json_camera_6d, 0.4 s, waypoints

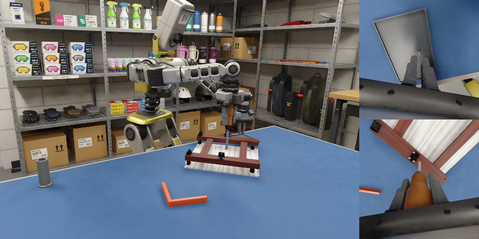R 197 6 1086, -1 96 27, 79 -15 59, 35. L 346 73 1514, -1 97 26, -100 0 -4, 9. Base. Camera 507, 1 -96 -26
{"right": {"position": [0.197, 0.006, 1.086], "rotation": [-0.614, -0.219, 0.758, 0.789, -0.155, 0.594], "gripper": 0.035}, "left": {"position": [0.346, 0.073, 1.514], "rotation": [0.043, 0.255, -0.966, -0.999, -0.003, -0.045], "gripper": 0.009}, "base": [0.000, 0.000, 0.000]}

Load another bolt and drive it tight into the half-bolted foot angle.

{"right": {"position": [0.197, 0.005, 1.086], "rotation": [-0.609, -0.214, 0.764, 0.793, -0.151, 0.589], "gripper": 0.000}, "left": {"position": [0.345, 0.072, 1.517], "rotation": [0.129, 0.261, -0.957, -0.992, 0.026, -0.127], "gripper": 0.010}, "base": [0.000, 0.000, -0.001]}
